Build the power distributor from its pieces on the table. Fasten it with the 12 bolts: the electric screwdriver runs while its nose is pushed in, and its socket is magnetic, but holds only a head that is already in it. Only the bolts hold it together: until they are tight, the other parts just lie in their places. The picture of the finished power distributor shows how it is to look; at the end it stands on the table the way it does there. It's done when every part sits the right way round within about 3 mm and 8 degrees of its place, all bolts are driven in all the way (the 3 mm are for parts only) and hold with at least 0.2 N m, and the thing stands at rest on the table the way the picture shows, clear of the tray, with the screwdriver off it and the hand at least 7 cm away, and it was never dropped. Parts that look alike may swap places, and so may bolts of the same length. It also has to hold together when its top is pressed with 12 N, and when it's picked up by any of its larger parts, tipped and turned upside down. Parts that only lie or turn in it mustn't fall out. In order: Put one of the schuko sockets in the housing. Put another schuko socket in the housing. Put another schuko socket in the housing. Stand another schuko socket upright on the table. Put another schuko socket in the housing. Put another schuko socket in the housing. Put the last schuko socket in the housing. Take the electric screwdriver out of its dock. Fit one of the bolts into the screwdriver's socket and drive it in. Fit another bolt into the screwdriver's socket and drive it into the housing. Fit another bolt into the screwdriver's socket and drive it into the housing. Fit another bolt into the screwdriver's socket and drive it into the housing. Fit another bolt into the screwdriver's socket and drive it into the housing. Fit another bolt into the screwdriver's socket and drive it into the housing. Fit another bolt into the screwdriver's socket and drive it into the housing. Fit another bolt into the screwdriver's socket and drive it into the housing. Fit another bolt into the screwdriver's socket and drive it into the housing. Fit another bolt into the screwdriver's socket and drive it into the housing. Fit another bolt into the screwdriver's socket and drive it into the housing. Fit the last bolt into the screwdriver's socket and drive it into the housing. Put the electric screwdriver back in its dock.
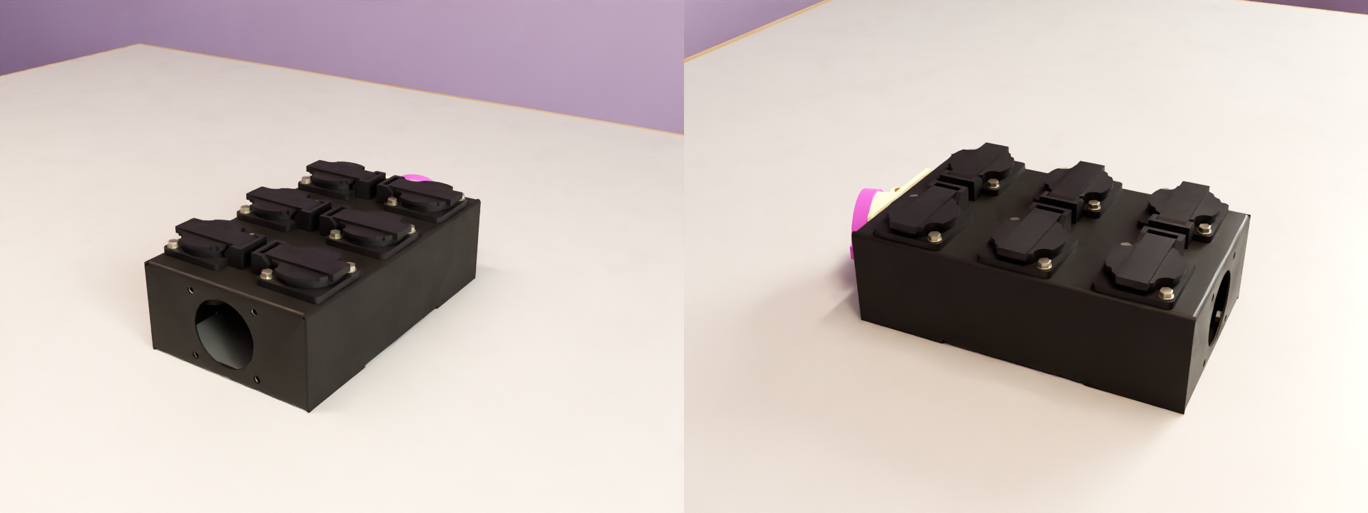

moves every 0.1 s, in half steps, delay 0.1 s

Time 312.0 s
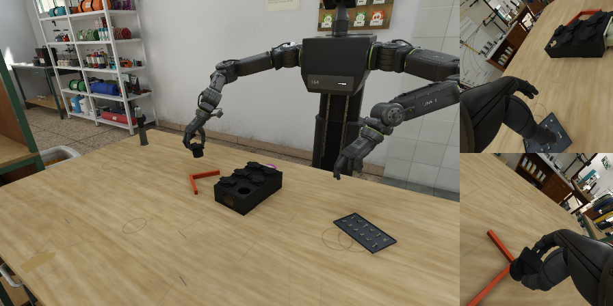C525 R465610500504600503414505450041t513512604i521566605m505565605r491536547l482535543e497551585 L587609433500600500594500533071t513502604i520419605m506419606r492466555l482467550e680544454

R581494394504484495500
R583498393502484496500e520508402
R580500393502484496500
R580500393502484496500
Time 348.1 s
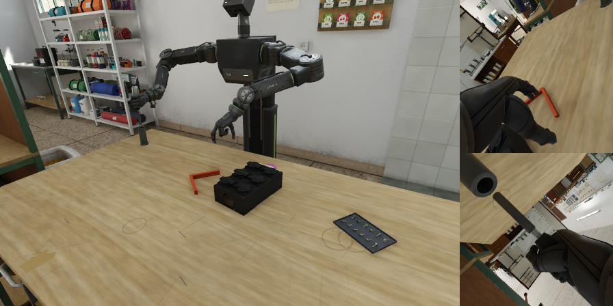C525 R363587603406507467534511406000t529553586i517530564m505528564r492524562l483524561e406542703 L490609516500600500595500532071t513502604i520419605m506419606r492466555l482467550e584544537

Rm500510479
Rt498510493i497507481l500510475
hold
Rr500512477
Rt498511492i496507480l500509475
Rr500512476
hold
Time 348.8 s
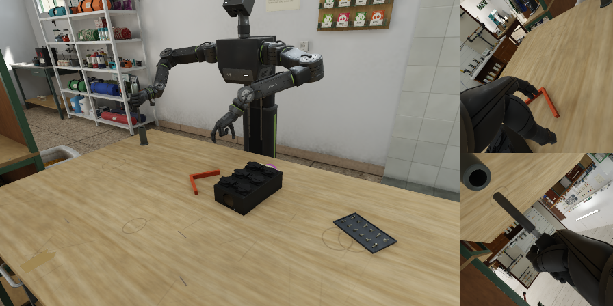C525 R363587603406506467534510406000t529554586i517530564m505527564r493523561l482524561e406542703 L490609516500600500595500532071t513502604i520419605m506419606r492466555l482467550e584544537

R503496500500500497500t497511492
Ri495507479m499510479
hold
hold
Rr499512477
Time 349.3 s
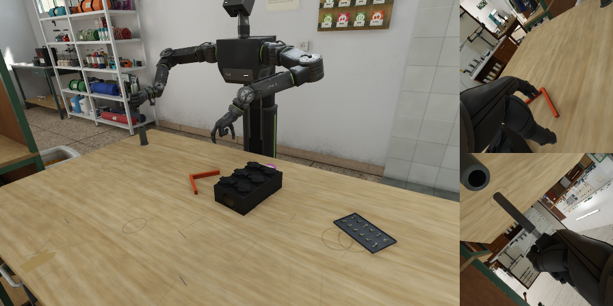C525 R363586603406507467534510406000t529555586i515528564m504527563r493523561l482523561e406542703 L490609516500600500595500532071t513502604i520419605m506419606r492466555l482467550e584544537

hold
hold
hold
Rt498510493
Rm500511479
Ri499509479l501510475
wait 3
Rt499509493i500509479
hold
hold
Rl500510476
Rt498508494r498512477
hold
Rt497508495i500508479
Rl499510476
hold
Ri501508479
hold
Rt497508495
Rr499513477
hold
Rt497507495
hold
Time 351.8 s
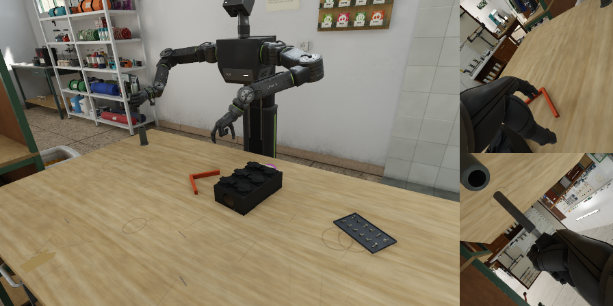C525 R363586603406507467534510406000t530555586i517527563m504526563r493523561l482523560e407542703 L490609516500600500595500532071t513502604i520419605m506419606r492466555l482467550e584544537

Rm500511480
hold
Rt497507496
Ri501508479m499511480
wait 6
Rl499510477
Rt498507496
hold
hold
Rm499511481
Ri502508479
Rt498507495
hold
hold
hold
hold
Ri501509479
hold
hold
Rt498507496
hold
hold
Ri500509479
Rt498507495
hold
hold
hold
hold
Rl500510477
hold
hold
hold
hold
hold
Rt498506496
Rm500512482
hold
R504484502
R504464502
R503446500r499513478
R501438502i501509480
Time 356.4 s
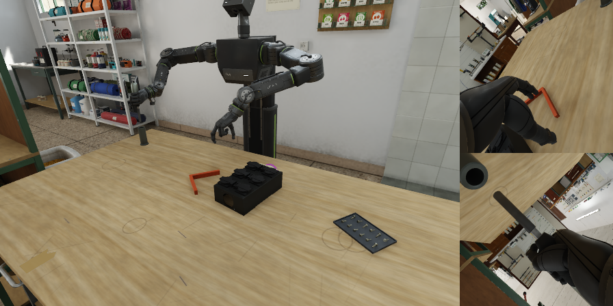C525 R363582603406507467534510406000t531555585i516527563m505526563r493523561l482522560e407541705 L490609516500600500595500532071t513502604i520419605m506419606r492466555l482467550e584544537

R500448500
hold
R503486500
hold
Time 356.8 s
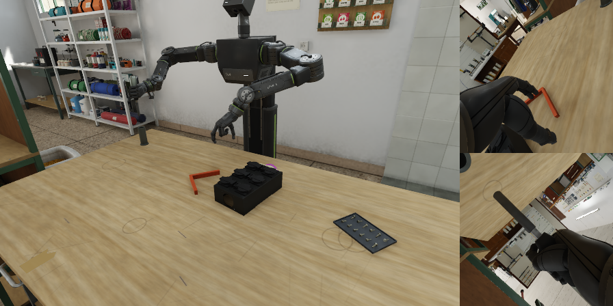C525 R363576603406507467534510406000t531555585i516527563m505526563r493523561l482522560e408539707 L490609516500600500595500532071t513502604i520419605m506419606r492466555l482467550e584544537

Rt497506497m499511481
Rr498513478
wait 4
B500502500
B501508500
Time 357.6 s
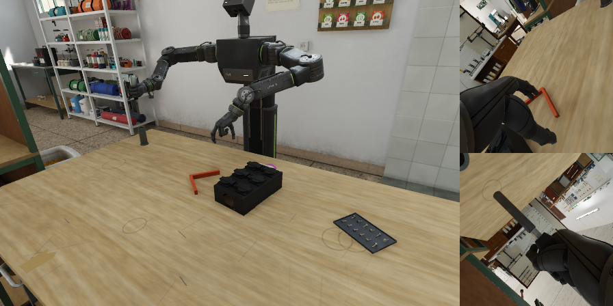C525 R363576603406507467534510406000t530555586i516527563m505526563r493523561l482522560e408539707 L490609516500600500595500532071t513502604i520419605m506419606r492466555l482467550e584544536

B501516500
B502526500
B503535500
R508494497 B504544500
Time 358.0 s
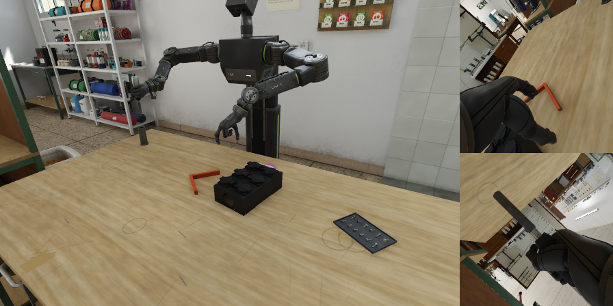C525 R370576597406507467534510406000t530555586i516527563m505526563r493523561l482522560e416539700 L498609510500600500595500532071t513502604i520419605m506419606r492466555l482467550e592544530

B504551500
Rt498507496r499513478 B505558499
B506563499
B506566500
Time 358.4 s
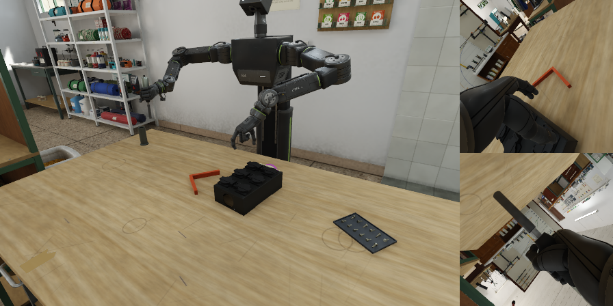C525 R388576581406507467534510406000t531555586i516527563m505526563r493523561l482522560e434539685 L516609494500600500595500532071t513502604i520419605m506419606r492466555l482467550e609544514

B506569500
Rt498507495 B506571500
B506572499
B506570500
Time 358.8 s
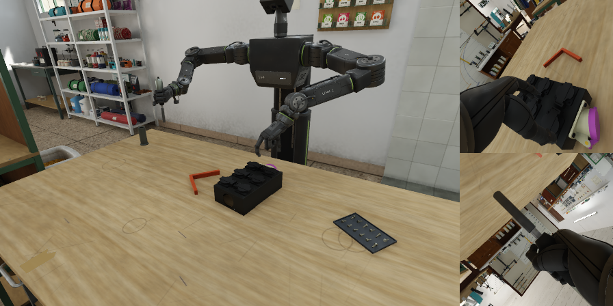C525 R411576561406507467534510406000t531555586i516527563m505526563r493523561l482522560e456539665 L538609474500600500595500532071t513502604i520419605m506419606r492466555l482467550e631544494

B506567500
B505564500
B505559499
Ri500509480 B505553499
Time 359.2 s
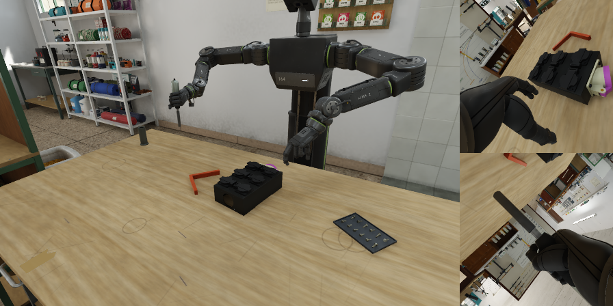C525 R432576543406507467534510406000t531555585i516527563m505526563r493523561l482522560e477539647 L559609456500600500595500532071t513502604i520419605m506419606r492466555l482467550e652544476

B504545500
B503538500
B502529500
B502520500
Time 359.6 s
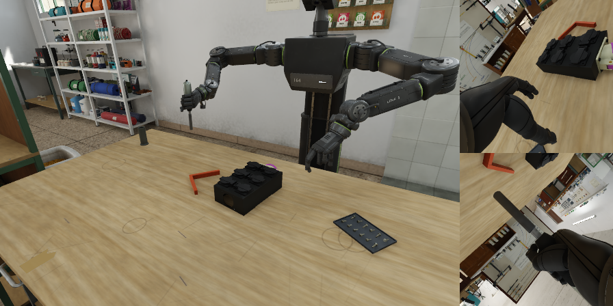C525 R444576532406507467533511406000t531555585i516527563m505526563r493523561l482522560e489539636 L571609445500600500595500532071t513502604i520419605m506419606r492466555l482467550e664544465

B501510500
Rr498513478
hold
hold
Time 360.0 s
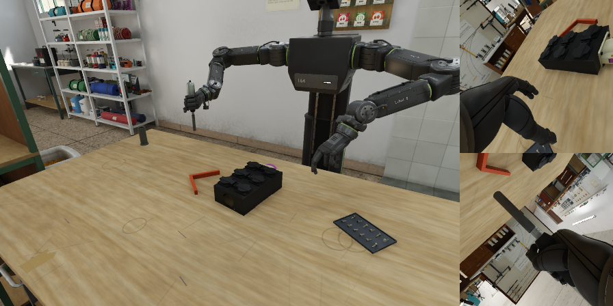C525 R445576531406507467533510406000t531555585i516527563m505526563r493523561l482522560e491539635 L573609444500600500595500532071t513502604i520419605m506419606r492466555l482467550e666544463

hold
Ri501509480
hold
hold
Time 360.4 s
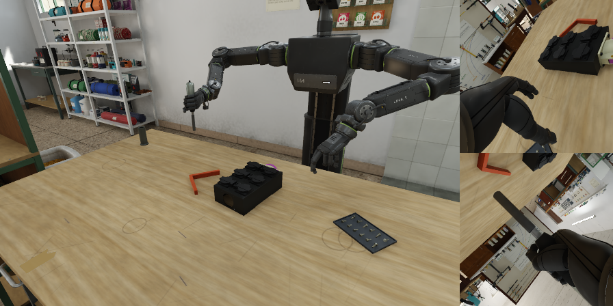C525 R446576531406507467534510406000t531555585i516527563m505526563r493523561l482522560e491539635 L573609443500600500595500532071t513502604i520419605m506419606r492466555l482467550e666544463

Rt497506496l499510477
Rr499513478
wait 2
Rt498506497
hold
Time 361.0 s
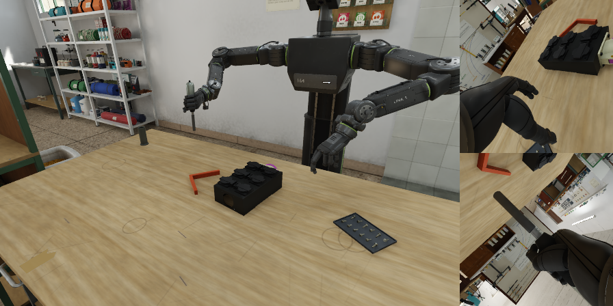C525 R446576531406507467534510406000t531555586i516527563m505526563r493523561l482522560e491539635 L573609444500600500595500532071t513502604i520419605m506419606r492466555l482467550e666544463

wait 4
Lt500501500i499498500m499508499
Lt499504500i496496500m498524491
Rl500511477 Lt499507499i494494499m499539474
Lt500507499i494495499m500535463
hold
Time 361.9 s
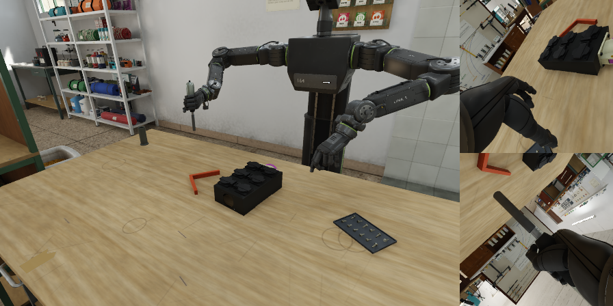C525 R446576531406507467534510406000t531555586i516527563m505526563r493523561l483523560e491539635 L573609444500600500595500532061t512510603i514411604m505461575r492466555l482467550e666544463

Lm501506485
Lm501502494
Lm500500495
hold
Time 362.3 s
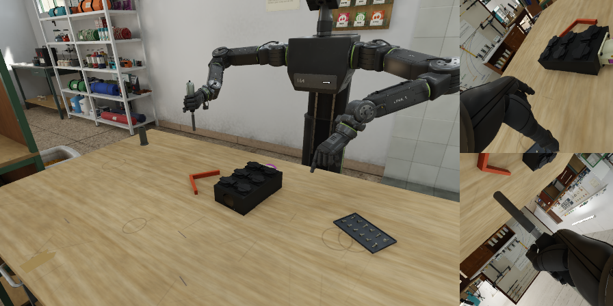C525 R446576531406507467534510406000t531555586i516527563m505526563r493523561l483523560e491539635 L573609444500600500595500532060t513511603i513412604m505464564r492466555l482467550e666544463

Rt498507495
hold
Rl499510477
hold
hold
hold
hold
Rt498506496
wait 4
Rt498506497
R512496496502498499500 L507504492500498500500t500495501i500505501
R532498486500494497500 L518512474500496500500t500491500i500510496
R559498471501488494500r498513479 L535524449500492500500t500489496i500512492
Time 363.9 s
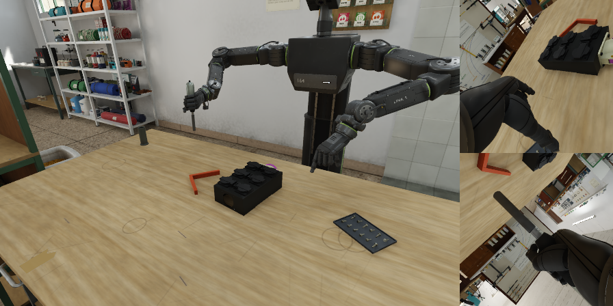C525 R446576531406507467534510407000t531555586i516527563m505526563r493523561l482522560e491539634 L573609443500600500595500532056t513508604i513416605m505463562r492466555l482467550e666545463

R588498457502484493500 L548536424500486500500t500487489i500509488
R609498446504480492500 L557546405500482500500t500488487i500509489
R622498439504476492500 L561550397498482501500t500489491i501510494
R624498435504476492500i500509481 L561552395498482501500t500489495i501511497
